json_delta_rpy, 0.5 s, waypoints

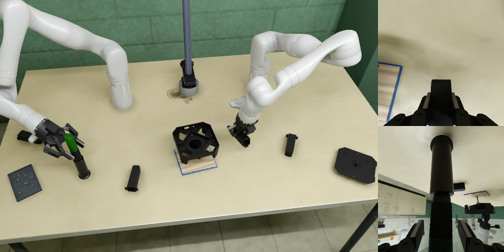R 466 -479 161, 44 76 -48, -86 50 0, 55. L 391 161 93, -30 -9 -95, -31 95 1, 29. Camera 1292 -143 1121, -68 7 -73, 12 99 -1

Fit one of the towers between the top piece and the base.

{"right": {"position": {"x": 0.0, "y": 0.1, "z": 0.0}}, "left": {"position": {"x": 6.9, "y": -3.7, "z": 16.9}, "rotation": {"roll": 3.7, "pitch": -11.9, "yaw": 34.4}, "grip": 0.01}}
